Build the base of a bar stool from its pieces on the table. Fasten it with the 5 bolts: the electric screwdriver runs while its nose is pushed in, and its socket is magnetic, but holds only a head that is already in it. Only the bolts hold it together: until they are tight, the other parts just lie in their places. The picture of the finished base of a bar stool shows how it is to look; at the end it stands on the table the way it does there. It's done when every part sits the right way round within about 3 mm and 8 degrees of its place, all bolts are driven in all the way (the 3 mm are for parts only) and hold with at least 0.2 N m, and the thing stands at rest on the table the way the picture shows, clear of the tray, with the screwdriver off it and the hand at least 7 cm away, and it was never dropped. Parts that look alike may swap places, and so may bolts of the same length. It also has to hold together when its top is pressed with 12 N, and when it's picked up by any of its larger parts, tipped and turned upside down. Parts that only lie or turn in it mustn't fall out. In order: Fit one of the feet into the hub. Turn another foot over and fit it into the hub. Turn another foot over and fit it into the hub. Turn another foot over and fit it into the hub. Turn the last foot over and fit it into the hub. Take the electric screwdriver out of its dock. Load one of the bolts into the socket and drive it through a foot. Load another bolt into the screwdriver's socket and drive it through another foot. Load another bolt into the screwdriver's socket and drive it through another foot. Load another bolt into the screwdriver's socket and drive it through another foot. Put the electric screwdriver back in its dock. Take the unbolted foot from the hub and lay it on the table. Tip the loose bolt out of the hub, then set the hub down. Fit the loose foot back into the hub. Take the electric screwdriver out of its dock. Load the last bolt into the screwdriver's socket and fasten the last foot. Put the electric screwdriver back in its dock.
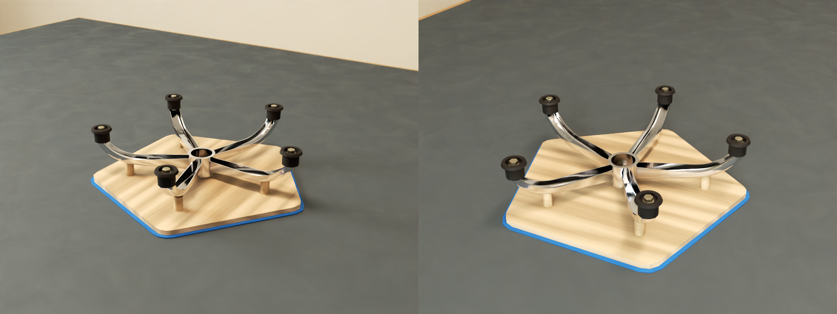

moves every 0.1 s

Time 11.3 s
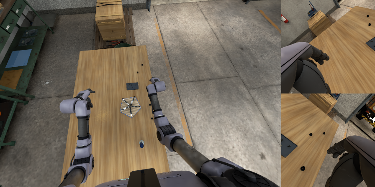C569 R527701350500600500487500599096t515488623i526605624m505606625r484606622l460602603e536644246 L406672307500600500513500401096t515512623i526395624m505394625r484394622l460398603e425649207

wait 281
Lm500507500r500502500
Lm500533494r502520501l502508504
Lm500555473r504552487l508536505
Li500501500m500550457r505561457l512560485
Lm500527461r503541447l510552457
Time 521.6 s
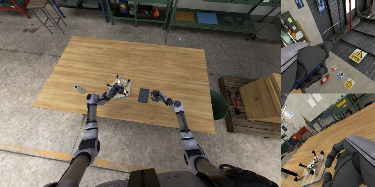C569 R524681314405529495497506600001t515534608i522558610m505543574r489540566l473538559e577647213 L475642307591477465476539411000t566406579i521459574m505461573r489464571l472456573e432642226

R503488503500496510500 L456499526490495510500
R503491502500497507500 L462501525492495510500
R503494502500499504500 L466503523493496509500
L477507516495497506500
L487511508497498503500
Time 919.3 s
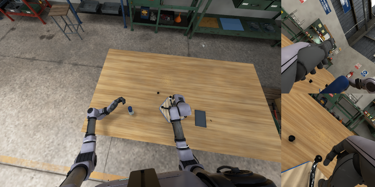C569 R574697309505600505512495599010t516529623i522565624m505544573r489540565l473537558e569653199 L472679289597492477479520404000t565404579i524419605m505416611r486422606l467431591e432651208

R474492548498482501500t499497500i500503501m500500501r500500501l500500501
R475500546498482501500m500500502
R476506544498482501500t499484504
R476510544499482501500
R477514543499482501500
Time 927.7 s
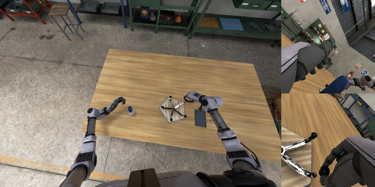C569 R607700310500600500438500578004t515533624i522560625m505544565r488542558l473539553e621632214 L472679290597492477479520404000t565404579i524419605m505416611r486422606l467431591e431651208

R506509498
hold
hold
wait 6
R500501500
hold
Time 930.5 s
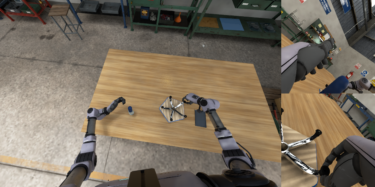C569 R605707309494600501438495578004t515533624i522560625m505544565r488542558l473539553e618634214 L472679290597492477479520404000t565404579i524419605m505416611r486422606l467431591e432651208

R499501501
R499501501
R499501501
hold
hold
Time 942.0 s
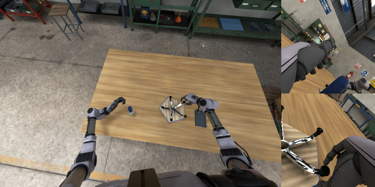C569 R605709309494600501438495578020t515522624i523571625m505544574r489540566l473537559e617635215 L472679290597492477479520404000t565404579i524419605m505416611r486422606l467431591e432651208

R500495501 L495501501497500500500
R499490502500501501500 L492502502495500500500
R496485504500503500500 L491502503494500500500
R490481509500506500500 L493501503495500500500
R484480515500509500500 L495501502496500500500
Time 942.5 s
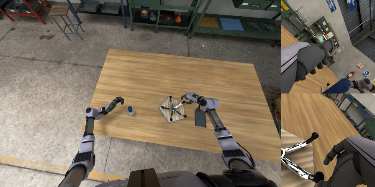C569 R603703311494600502441495581020t515522624i523571625m505544574r489540566l473537559e618634214 L469679291597490478479512403000t565404579i524419605m505416611r486422606l467431591e429650208

R479481521499513499500
R475482526499516499500
R472486528500517499500
R473490528500517499500
R473494527499517499500
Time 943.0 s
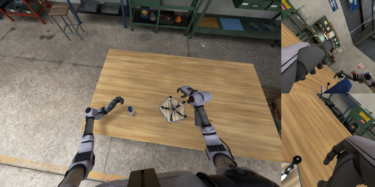C569 R590695324495600502466496594020t515522624i523571625m505544574r489540566l473537559e601645220 L468679291597489478479510403000t565404579i524419605m505416611r486422606l467431591e429650208

R474497527499517498500
R475501527499517498500
R475505527500517499500
R475510528500517499500
R474515528499517498500
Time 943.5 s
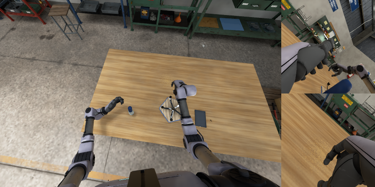C569 R577696338497600502496498600020t515522624i523571625m505544574r489540566l473537559e576651233 L468679291597489478479510403000t565404579i524419605m505416611r486422606l467431591e429650208

R473518528499517498500
R474518525500516498500
R477517521500514498500
R482515517500511499500
R488511511500507499500
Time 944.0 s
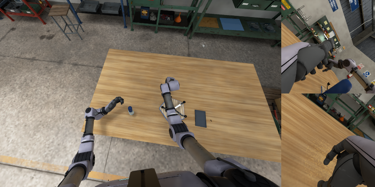C569 R565704351499600501523499597020t515522624i523571625m505544574r489540566l473537559e558647246 L468679291597489478479510403000t565404579i524419605m505416611r486422606l467431591e429650208

R493506505500504499500
hold
R499501500500501500500
hold
hold
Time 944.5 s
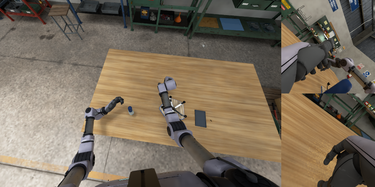C569 R563706352500600501527499596020t515522624i523571625m505544574r489540566l473537559e556646248 L468679291597489478479510403000t565404579i524419605m505416611r486422606l467431591e429650208

hold
Rt499498501i500503501
Rt499490502i501513502
Rt499478501i502524501
Rt500472499i502525500
Rt501477497i502520497
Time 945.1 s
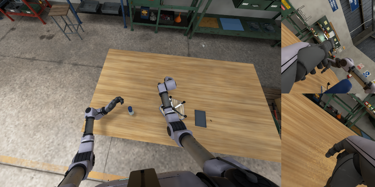C569 R563706352500600501527499596059t514496625i525597626m505544574r489540566l473537559e556646248 L468679291597489478479510403000t565404579i524419605m505416611r486422606l467431591e429650208

Rt501487497
hold
hold
hold
hold
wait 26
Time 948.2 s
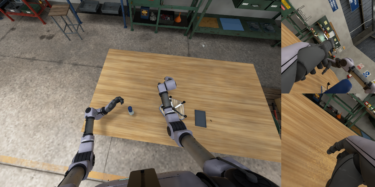C569 R563706352500600501527499596071t515488623i526604624m505544574r489540566l473537559e556646248 L468679291597489478479510403000t565404579i524419605m505416611r486422606l467431591e429650208

L502500500
L506500499
L514499498
L527498497
L536497496
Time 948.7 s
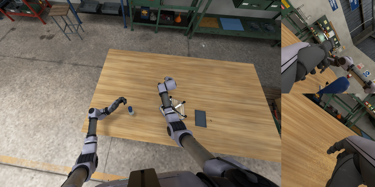C569 R563706352500600501527499596071t515488623i526604624m505544574r489540566l473537559e556646248 L476679290597489478479510403000t565404579i524419605m505416611r486422606l467431591e433652206

L539497494
L535497493
L528498488
L522498485
L514498483
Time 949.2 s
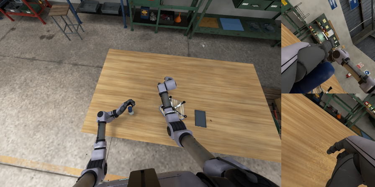C569 R563706352500600501527499596071t515488623i526604624m505544574r489540566l473537559e556646248 L492677284597489478479510403000t565404579i524419605m505416611r486422606l467431591e446654198

L507498486
L502498489
L500499493
hold
hold
Li500502499m500502499r500502499l500502499
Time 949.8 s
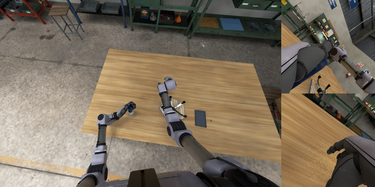C569 R563706352500600501527499596071t515488623i526604624m505544574r489540566l473537559e556646248 L493677280597489478479510403000t565404579i524419605m505416611r486422606l467431591e447654193

Li499511494m500513494r501512494l502509495
Li499513493m500514492r501514492l502510493
Li499512492m500513491r501513492l502510493
Li499510491m500511490r501511490l499497502
L501500500i499509491m500510490r501509490
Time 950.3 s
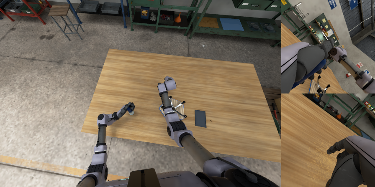C569 R563706352500600501527499596071t515488623i526604624m505544574r489540566l473537559e556646248 L493677280597489478479510403000t565404579i523437593m505435598r488441593l469440587e447654193

L503500502i500508490m500509489r500508489
L505500503i500506490m500507489r500506489
L505500503i500500501m500507489r500506489
L503500502500500501500m500507488r500502497
Lm500507488r500498503
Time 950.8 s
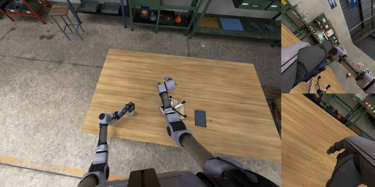C569 R563706352500600501527499596071t515488623i526604624m505544574r489540566l473537559e556646248 L495677281597490478479510403000t565405579i523442589m505447582r488449581l468436589e449654194

Li500501499m500500499r500500499l501503498
Lm500501499r500500499
Li500502498m500501498l501503498
Li500502497m500501498r500501498l501503498
Li500502497m500501497r500501497l501503497
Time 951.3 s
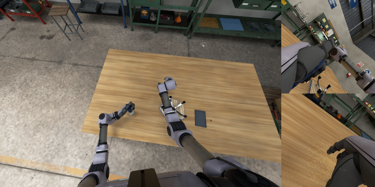C569 R563706352500600501527499596071t515488623i526604624m505544574r489540566l473537559e556646248 L495677281597490478479510403000t565405579i522444586m505448582r488449581l469441585e449654194

Li500502497l501503497
Li500502497r500501497
Lm500501497
Li500502497l500501499
Ll500501499
Lm500501497r500501497l500501499
Li500502497l500501499
Ll500501499
Lm500501497l500501499
Lr500501497l500501499
Ll500501499
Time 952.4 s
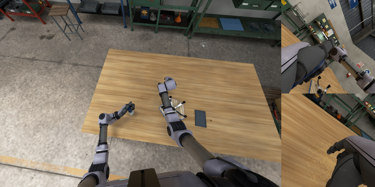C569 R563706352500600501527499596071t515488623i526604624m505544574r489540566l473537559e556646248 L495677281597490478479510403000t566405579i522447582m505449581r488450580l470445581e449654194

Li500502497m500501497l500501499
R500500499 L500499500l500501499
Rt500506501i500496501 L500497500l500501499
R500504499t500510501i499491501 L500491500m500501497r500501497l500501499
R500507500t500512501i499489501 L500484500l500501499
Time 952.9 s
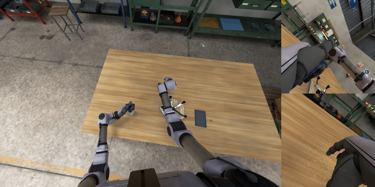C569 R563707352500600501527499596060t515496624i525597626m505544574r489540566l473537559e556646248 L495674281597490478479510403000t566405579i522448582m505450580r488451579l470446579e449654194

R500512500t500511499i499489500 L500478500i500501497m500501497l500501499
R500516501t500511494i499490495 L500475500r500501497l500501499
R500518501t500511489i499490490 L500474500m500501497l500501499
R499516501t500511486i499490486 L501473500i500501497
R499512500t500510490i499491489 L501474500m500501497r500501497l500501499
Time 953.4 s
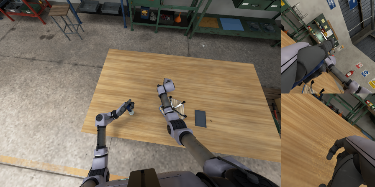C569 R563715353500600501527499596032t515514611i524579613m505544574r489540566l473537559e556645251 L495661281597490478479510403000t566405579i522449581m505451580r488452578l470448578e450654189

R500507500t500510495i499491494 L501475500i500501497
Rt500510498i499490498 L501475500502501499500m500501496l500501499
Rt500510500i499490500 L502475501503502497500i500501497r500501497
Rt500510500i499489500 L504474502506503495500l500501499
L507473504508504492500i500501497m500501496
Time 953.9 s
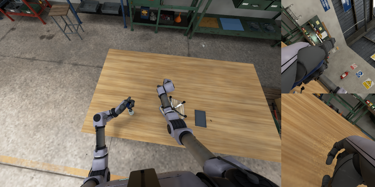C569 R563716352500600501527499596009t515529609i522563610m505544574r489540566l473537559e556644251 L496648282596486474476517404000t566405579i522450580m505452579r488453578l470449577e451654189

Ri499495500 L509474506511505489500i500501497r500501497l500501499
R500500501t500503500i500496500 L510478507512506488500
Rt500494499i500497499 L510480508512506488500i500501497l500501499
Rt500498499i499495498m500500497r500500497l500500498 L511482509512506488500m500501496r500501497
Rt501500499l500500497 L510487508513506488500i500501497l500501499
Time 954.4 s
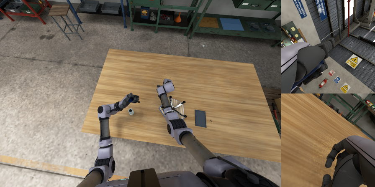C569 R563716353500600501527499596006t516529608i522557609m505544572r489540564l473537558e556644251 L502637285587472460473542413000t566405579i522451580m505453578r488454577l471450577e456654201

Rm500500497r500500497 L510491507513506488500
Rm500500497r500500497l500500498 L509494507511505489500i500501497r500501497l500501499
Rt500502500m500500497r500500497l500500498 L508496506509505490500
Rt499503501i500503502m500500504r500500504l500500503 L506498504507503494500i500501497r500500497l500501499
L503498503505502497500r500500496
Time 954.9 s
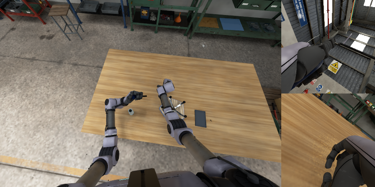C569 R563716353500600501527499596001t516533608i522557609m505543571r489540563l473537557e556644251 L505634287578466448476560424000t567405579i522452579m505454578r489455577l471451576e461652215

Ri500503501 L501499501i500501497l500501499
Lm500500496
Lr500500497
Li500501497l500501499
Lm500500496
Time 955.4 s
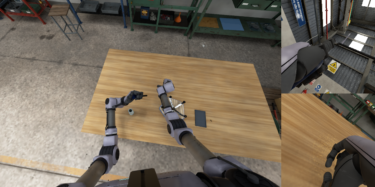C569 R563716353500600501527499596002t515534608i522559609m505544574r489540566l473537559e556644251 L505634287578466447476561425000t567405579i522452579m505454577r489456576l471452576e461652216

B500500499
B499498492
Li500501497m500500496l500501499 B498495482
B498492470
L502499500501500499500r500500496 B497490458
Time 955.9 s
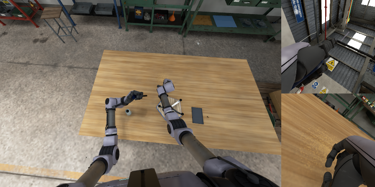C569 R565714355500600501529499596002t515534608i522559609m505544574r489540566l473537559e554642255 L506632291577466446474561425000t567405579i522453578m505455577r489456576l471453576e460649220

Lm500500496l500501498 B495488448
B494486440
Li500501497r500500496 B494484432
Lm500500496 B493482427
B493481421
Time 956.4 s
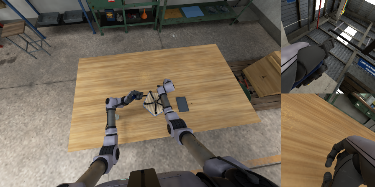C569 R563714355500600501530499595002t515534608i522559609m505544574r489540566l473537559e551642255 L504632291576465445474562425000t567405579i522453578m505455577r489457575l471453575e456650220

Lr500500496 B492481421
L499500500500500501500i500501497m500500496 B492481420
L499500500 B492481422
B493482424
Lr500500496 B494483430
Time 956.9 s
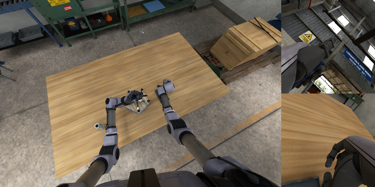C569 R563714352500600501530499595002t515534608i522559609m505544574r489540566l473537559e550642252 L503632289576465444473561425000t567405579i522454578m505455577r489457575l471453575e455649218

Li500501497 B494484435
Lm500500496 B495486443
B496489453
Li500501496r500500496l500501499 B497492464
B498494476
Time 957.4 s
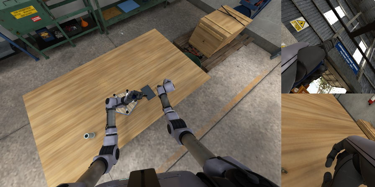C570 R560720347500600501529499596002t515534608i522559609m505544574r489540566l473537559e550648246 L501638283576465446475561425000t567405579i522454578m505456576r489458575l471454575e455655213

B499497487
Lm500500496l500501498
Lr500500496
hold
hold
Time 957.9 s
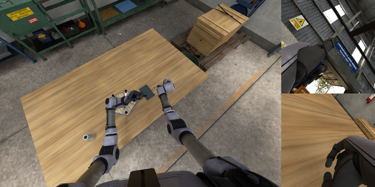C569 R559713355500600501527499596002t515534608i522559609m505544574r489540566l473537559e552641253 L501631289578465447476561424000t567405579i522455577m505456576r489458574l472455574e458649218

Lm500500496
Lr500500496
hold
Lm500500495
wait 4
R498500500
R494499500
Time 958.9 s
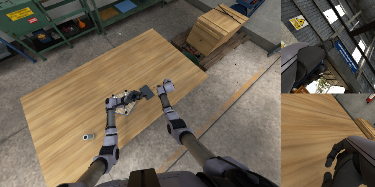C569 R559713355500600501527499596002t515534608i522559609m505544574r489540566l473537559e552641253 L501631289578465448476561424000t567405579i522455577m505457575r489459574l472455574e457649218

R485498499
R475496497
R466495495
R461494495
R463497495
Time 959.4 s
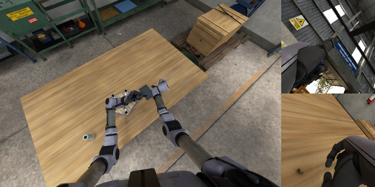C569 R545711353500600501527499596002t515534608i522559609m505544574r489540566l473537559e543641251 L501631289578465447476561424000t567405579i522455577m505457575r489459574l472455574e457649218

R473503495499500500500
R483506496
R493506499
R498504500
R501502500
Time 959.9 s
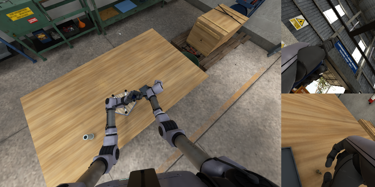C569 R536713351500600500527500596002t515534608i522559609m505544574r489540566l473537559e539640251 L501631289578465448476561424000t567405579i522455577m505457575r489459574l472455574e457649218

hold
hold
hold
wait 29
R500502501
R500504501
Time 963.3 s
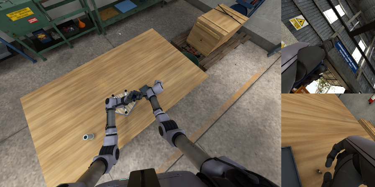C569 R537714351500600500527500596002t515534608i522559609m505544574r489540566l473537559e539640251 L501631289578465448476561424000t567405579i522455577m505457575r489459574l472455574e457649218

R500505502
R500506502
R500506502
R499505501
R499504501501501500500
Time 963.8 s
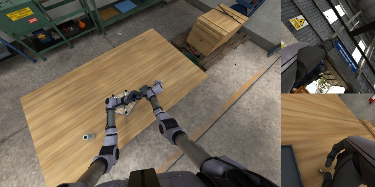C569 R536717352500600500527500596002t515534608i522559609m505544574r489540566l473537559e539639254 L501631289578465448476561424000t567405579i522455577m505457575r489459574l472455574e457649218

R499504501
R500505501
R500504502
R500505501
R500506500
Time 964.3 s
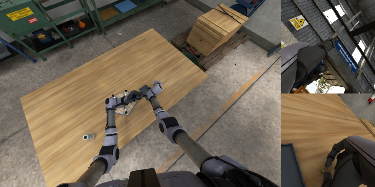C569 R536719353500600501528499596002t515534608i522559609m505544574r489540566l473537559e540638256 L501631289578465448476561424000t567405579i522455577m505457575r489459574l472455574e457649218

R500506499
R500505499
R500504500
R500504500
R500503501
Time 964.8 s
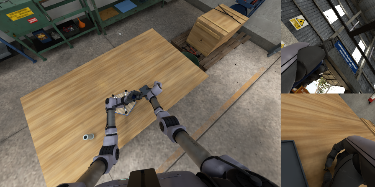C569 R536722352500600501528499596002t515534608i522559609m505544574r489540566l473537559e540637257 L501631289578465448476561424000t567405579i522455577m505457575r489459574l472455574e457649218

R500503501
R500500500
hold
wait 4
Rt500502500i500499500
Rt500505500i499495500
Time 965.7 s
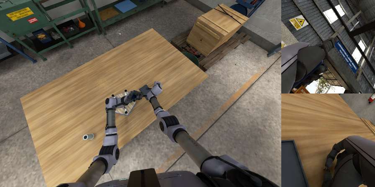C569 R536722352500600501528499596001t515535608i522558609m505544574r489540566l473537559e540637257 L501631289578465448476561424000t567405579i522455577m505457575r489459574l472455574e457649218

hold
Rt500504500i499495500
Rt500503500i499495500
Rt500498500i500499500
Rt501501498i500498498
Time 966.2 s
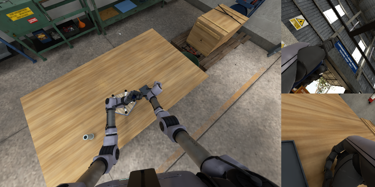C569 R536722353500600501528499596000t515539609i521552610m505544574r489540566l473537559e540637257 L501631289578465448476561424000t567405579i522455577m505457575r489459574l472455574e457649218

Rt501504497i500497496m500500497r500500497l500500498
Rt501506497i499495497
Rt501504499i500497499m500500497r500500497l500500497
Rt501502500i500498499m500500497r500500497
Ri500497498m500500497l500500498
